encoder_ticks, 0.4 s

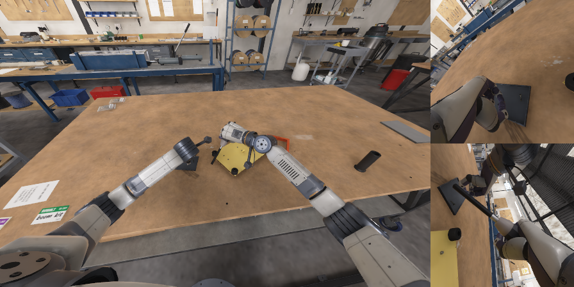R joints 52 17 -54 80 79 -26 -74, 680 87 147, 73 39 -56, -14 89 44, 0, tips 35 64 103, 20 38 68, 5 37 67, -9 32 63, -22 31 61. L joints 33 33 -39 108 6 -104 81, 565 255 37, 8 -1 -100, -68 -73 -5, 0, tips 18 -41 106, 19 -53 107, 6 -45 63, -10 -43 56, -22 -42 51. Torso joints 622. Base. Head 12 42. Camera 132 17 580, 73 15 -67, 20 -98 0
2638,2239,1428,2960,2945,1758,1205,0,35,64,103,20,38,68,5,37,67,-9,32,63,-22,31,61,2427,2421,1600,3276,2122,865,2973,0,18,-41,106,19,-53,107,6,-45,63,-10,-43,56,-22,-42,51,622,0,0,2048,2182,2525

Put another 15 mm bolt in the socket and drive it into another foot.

2640,2240,1428,2962,2942,1755,1212,0,35,66,102,21,47,58,5,46,58,-10,43,53,-22,39,47,2429,2422,1602,3278,2123,861,2972,0,18,-44,104,20,-49,105,6,-45,63,-11,-43,56,-22,-42,52,622,0,0,2048,2182,2525
